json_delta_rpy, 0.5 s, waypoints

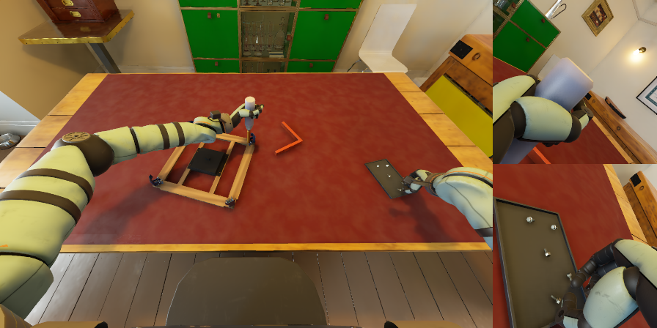R 408 -539 26, 0 0 -100, 79 -62 0, 2, tips 15 29 91, 15 50 91, 5 36 62. L 597 -62 179, -24 -97 2, -97 24 -6, 0, tips 30 -54 86, 16 -29 62, 4 -27 61. Base. Head 0 46. Camera 170 -2 538, 54 0 -84, 0 -100 0

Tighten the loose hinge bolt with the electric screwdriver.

{"right": {"position": {"x": -0.2, "y": 0.0, "z": 0.1}, "thumb": {"thumb_x": 0.5, "thumb_y": -0.1, "thumb_z": 0.1}, "index": {"index_x": -0.3, "index_y": 0.2, "index_z": 0.0}, "middle": {"middle_x": 0.0, "middle_y": 0.0, "middle_z": 0.1}}, "left": {"position": {"x": 1.3, "y": 1.0, "z": 1.2}, "rotation": {"roll": 0.2, "pitch": -0.1, "yaw": 0.0}, "thumb": {"thumb_x": -0.8, "thumb_y": -9.7, "thumb_z": -6.4}, "index": {"index_x": 1.2, "index_y": -7.4, "index_z": -20.5}, "middle": {"middle_x": -0.1, "middle_y": -10.0, "middle_z": -13.0}}, "base": {"forward": 0.0, "left": -0.2, "turn_left": 0.0}, "head": {"pan": -0.1, "tilt": 0.0}}
